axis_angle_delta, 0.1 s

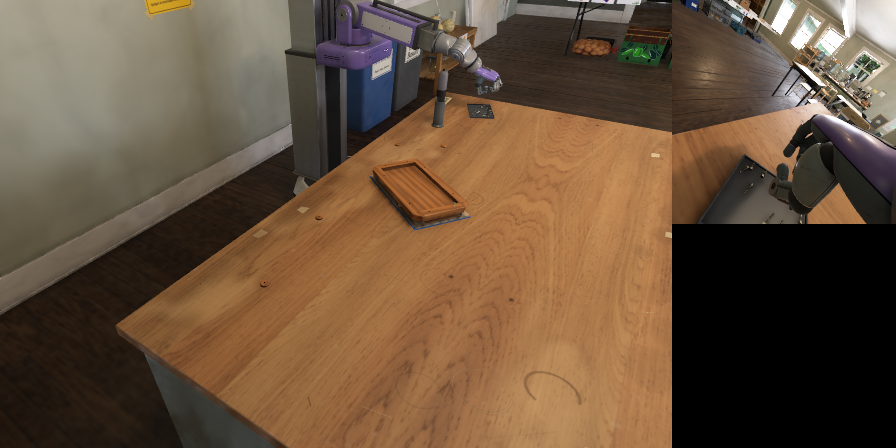R 688 30 66, 11 12 -99, 90 42 15, 0, tips 18 35 104, 18 61 104, 6 36 86, -9 31 78, -19 32 70. Base. Camera 1205 -1810 698, -47 67 -58, 82 57 -2

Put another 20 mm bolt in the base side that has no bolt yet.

position: -0.3 -0.7 0.0; rotation: -0.04 0.05 -1.00 16.5; thumb: 0.2 1.3 -0.8; index: 0.4 -1.7 -1.1; middle: 0.0 -0.2 -0.4; ring: 0.0 -0.1 -0.4; little: 0.2 -0.1 -0.4
